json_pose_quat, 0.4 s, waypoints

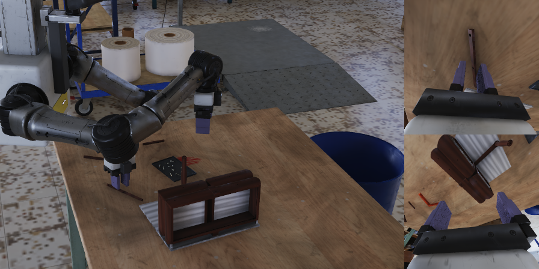R 582 -217 365, 0 0 -100, 0 100 0, 94. L 296 -61 39, -1 -5 -100, 73 68 -4, 25. Base. Camera 676 -1844 1174, -5 88 -46, 100 7 2
{"right": {"position": [0.582, -0.217, 0.365], "rotation": [0.001, -0.001, 1.000, 0.001], "gripper": 0.094}, "left": {"position": [0.296, -0.061, 0.039], "rotation": [0.004, 0.398, 0.917, -0.024], "gripper": 0.025}, "base": [0.000, 0.000, 0.000]}

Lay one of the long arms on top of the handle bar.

{"left": {"position": [0.295, -0.058, 0.018], "rotation": [0.000, 0.273, 0.962, 0.002]}}
